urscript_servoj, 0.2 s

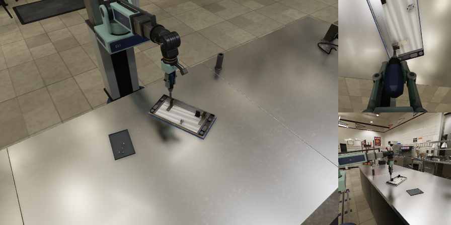R joints 0 97 67 67 0 -96 -11, 642 -3 915, 1 0 -100, 19 -98 0, 30. Torso joints 580. Base. Camera 1359 -471 1647, -56 36 -74, 55 84 -1
servoj([0.0076, 1.6921, 0.067, 0.067, 0.0052, -1.6815, -0.1994])
rq_move(176)
set_torso([0.580])
set_base([0.000, 0.000, 0.0000])

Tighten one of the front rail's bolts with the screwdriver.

servoj([0.0082, 1.6844, 0.067, 0.067, 0.0068, -1.6767, -0.1991])
rq_move(253)
